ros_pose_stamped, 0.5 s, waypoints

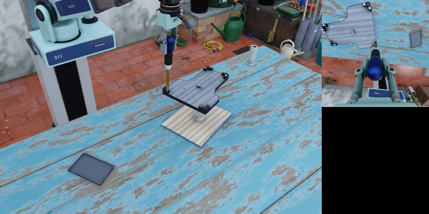R 612 214 393, -3 0 -100, 18 -98 0, 34. Base. Camera 1347 -303 878, -64 42 -65, 55 83 0
pose: {position: {x: 0.6125, y: 0.2143, z: 0.3931}, orientation: {x: -0.996, y: -0.093, z: 0.014, w: 0.001}}
gripper: {position: 0.0341}
base: {forward: 0.0000, left: 0.0000, turn_left: 0.000}

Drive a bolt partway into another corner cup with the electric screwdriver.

pose: {position: {x: 0.6120, y: 0.2157, z: 0.3892}, orientation: {x: -0.996, y: -0.093, z: 0.012, w: 0.001}}
gripper: {position: 0.0001}
